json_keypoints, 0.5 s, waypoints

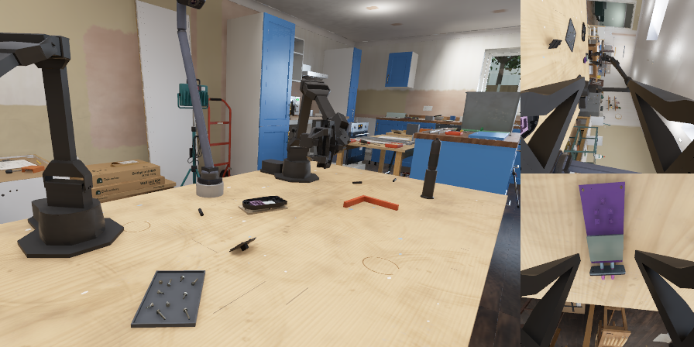R 252 -735 65, 0 -4 -100, 97 23 0, 64. L 372 65 217, 0 -100 -1, 0 -1 100, 52. Camera 836 -689 337, -64 74 -23, 75 66 4
{"right": {"points": [251.3, -730.6, 185.4, 210.7, -744.9, 65.7, 292.9, -725.8, 65.3]}, "left": {"points": [372.1, 185.2, 218.1, 371.6, 65.0, 253.5, 371.6, 65.4, 181.2]}}

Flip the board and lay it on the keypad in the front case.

{"right": {"points": [248.9, -728.7, 152.2, 208.3, -742.3, 32.4, 290.5, -723.5, 32.1]}, "left": {"points": [371.9, 185.2, 218.4, 371.5, 65.0, 253.8, 371.5, 65.5, 181.2]}}
